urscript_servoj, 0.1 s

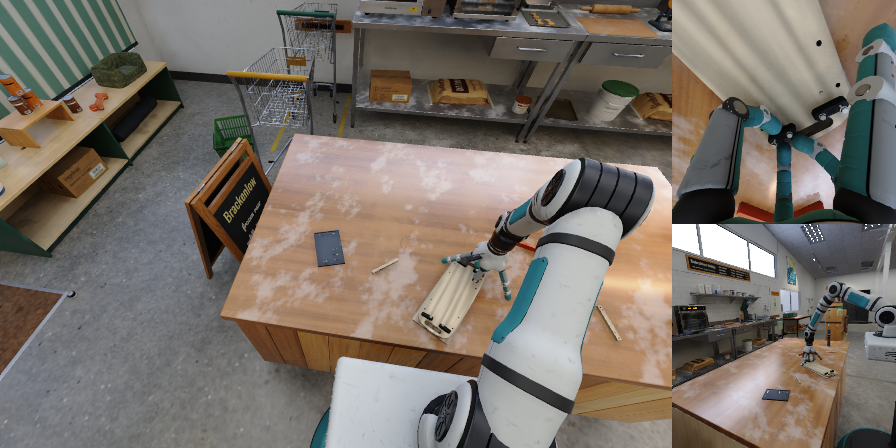R joints 22 55 95 0 31 8, 572 -207 19, 0 0 -100, 87 -49 0, 20, tips 0 -18 133, 109 -36 132, 10 15 132, -11 15 132, -107 -35 134. Torso joints 720. Base. Camera 18 197 900, 61 9 -78, 15 -99 0
servoj([0.3823, 0.9557, 1.6497, -0.0025, 0.5368, 0.1358])
rq_move(222)
set_thumb([0.000, -0.018, 0.133])
set_index([0.109, -0.036, 0.132])
set_middle([0.010, 0.015, 0.132])
set_ring([-0.011, 0.015, 0.132])
set_little([-0.107, -0.035, 0.134])
set_torso([0.720])
set_base([0.000, 0.000, 0.0000])

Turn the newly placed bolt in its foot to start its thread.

rq_move(210)
set_thumb([0.000, -0.022, 0.133])
set_index([0.112, -0.036, 0.130])
set_middle([0.013, 0.018, 0.133])
set_ring([-0.013, 0.018, 0.132])
set_little([-0.112, -0.036, 0.130])
